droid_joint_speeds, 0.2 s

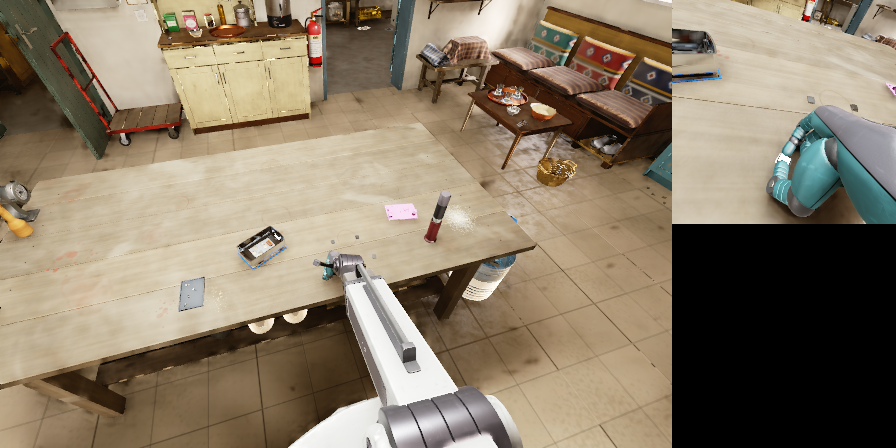R joints 4 62 32 14 -25 16, 626 19 -5, 7 37 -93, 92 -38 -8, 0, tips 19 34 103, 19 57 104, 7 32 72, -8 29 65, -17 31 58. Torso joints 685. Base. Camera 29 149 905, 66 -19 -73, -27 -96 0

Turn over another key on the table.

[0.02, 0.01, -0.007, 0.10, 0.00, -0.08, 1.00, 0.000, 0.000, 0.000, 0.000, 0.000, 0.000, 0.000, 0.000, 0.000, 0.000, 0.000, 0.000, 0.000, 0.000, 0.000, 0.000, 0.000, 0.000, 0.00]
